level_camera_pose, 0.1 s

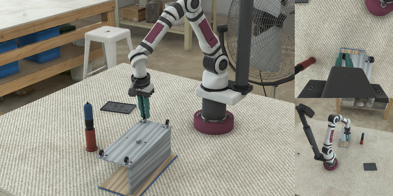R -32 737 1493, 7 98 17, 89 2 -46, 9. Camera 887, -1 41 91, 100 3 0
R492684623507598517589502454009

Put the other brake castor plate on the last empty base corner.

R492684623506598517589502454023
